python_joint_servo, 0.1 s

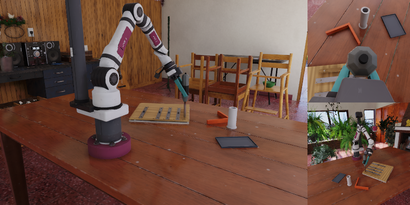R joints -7 32 102 -60 55 94, 450 -75 151, 19 -50 -84, -94 -35 0, 34. Camera -596 -710 457, 75 60 -28, 63 -78 -1
arm.servo_j([-0.116, 0.558, 1.779, -1.042, 0.964, 1.634])
arm.gripper.move(0.034)

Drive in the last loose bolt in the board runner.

arm.servo_j([-0.117, 0.551, 1.774, -1.040, 0.977, 1.621])
arm.gripper.move(0.020)
